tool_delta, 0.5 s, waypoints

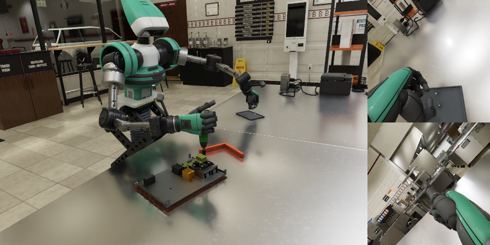R 99 281 901, 88 -4 48, 47 -11 -87, 0, tips 66 95 80, 22 43 75, 5 41 74, -12 39 73, -29 45 75. L 375 448 1466, 0 100 0, -63 0 -78, 5, tips 17 -33 106, 18 -61 108, 6 -43 74, -10 -40 66, -22 -39 60. Base. Camera 484, -2 32 95, 100 6 0

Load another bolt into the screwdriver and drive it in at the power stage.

R499498499500500500500t499500500i500501497m500502497r500502498l500500499 L500500500t500500500i500501500m500500500r500500500l501500500 B500500500
